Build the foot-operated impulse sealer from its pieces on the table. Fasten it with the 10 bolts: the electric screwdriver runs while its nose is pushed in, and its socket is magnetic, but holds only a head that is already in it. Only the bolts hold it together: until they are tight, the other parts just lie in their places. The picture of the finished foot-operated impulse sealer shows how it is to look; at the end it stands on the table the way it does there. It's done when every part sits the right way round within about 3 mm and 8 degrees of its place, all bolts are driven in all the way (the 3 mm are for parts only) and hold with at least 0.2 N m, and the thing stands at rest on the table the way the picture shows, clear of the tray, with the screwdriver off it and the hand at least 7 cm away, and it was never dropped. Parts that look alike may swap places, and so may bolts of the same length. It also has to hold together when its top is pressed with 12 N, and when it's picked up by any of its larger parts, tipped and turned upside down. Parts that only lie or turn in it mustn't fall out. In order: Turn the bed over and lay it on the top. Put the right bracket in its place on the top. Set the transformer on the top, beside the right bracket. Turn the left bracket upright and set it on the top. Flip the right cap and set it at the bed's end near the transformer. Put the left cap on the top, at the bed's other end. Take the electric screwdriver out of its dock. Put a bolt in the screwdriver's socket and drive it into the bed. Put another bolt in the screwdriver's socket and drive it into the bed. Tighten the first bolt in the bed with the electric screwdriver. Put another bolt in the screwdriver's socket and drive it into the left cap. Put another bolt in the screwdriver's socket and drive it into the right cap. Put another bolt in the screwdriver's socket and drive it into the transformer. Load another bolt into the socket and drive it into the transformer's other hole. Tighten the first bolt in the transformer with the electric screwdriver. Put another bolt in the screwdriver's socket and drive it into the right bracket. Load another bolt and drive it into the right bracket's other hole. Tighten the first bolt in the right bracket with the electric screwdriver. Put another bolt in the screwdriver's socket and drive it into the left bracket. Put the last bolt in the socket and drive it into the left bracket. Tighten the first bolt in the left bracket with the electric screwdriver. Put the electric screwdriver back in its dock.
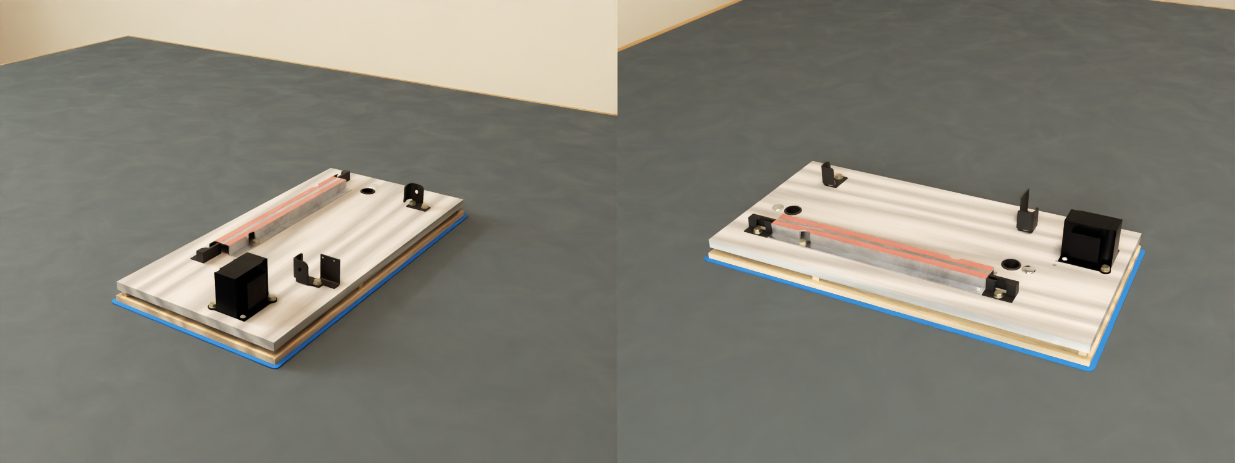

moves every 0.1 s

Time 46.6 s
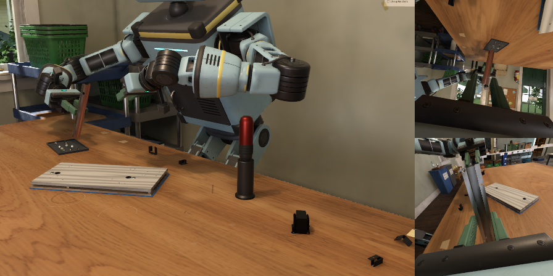C515 R401574592570525433433490427029e362555707 L437559565435540564428492431027e550541529

R536492468490502478500 L465516518525497517500
R529494474491501482500 L466516518523498515500
R522496482494501487500 L467514519520499514500
R512497490497501493500 L472509519514499510500
L479504517
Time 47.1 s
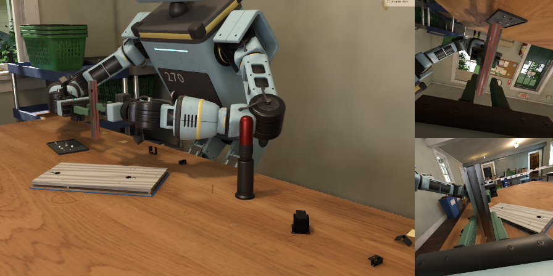C515 R413572581572500430430500428029e368570697 L420566575428501570430500428027e537567536

L487500511
R500500500
hold
hold
hold
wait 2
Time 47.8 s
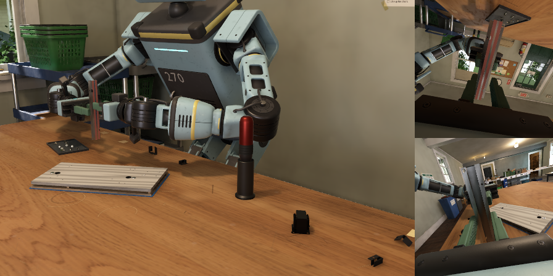C515 R413572581572500430430499428029e368570696 L418566577428501570430500428027e534568537

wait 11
L499500501
L494499505
L489498510501501501500
L488498511
L491500509500500500500
